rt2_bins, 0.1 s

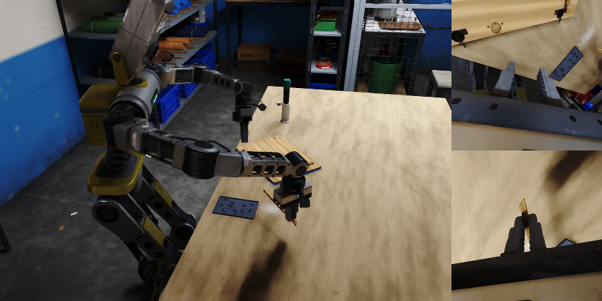R 554 -268 66, 0 10 -100, -88 -48 -5, 9. L 418 146 117, 0 -50 -87, 16 -86 49, 35. Base. Camera 392 -1236 888, -3 86 -51, 100 2 -4

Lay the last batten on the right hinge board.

0 124 145 130 137 125 142 245 129 119 131 116 123 121 152 128 128 128
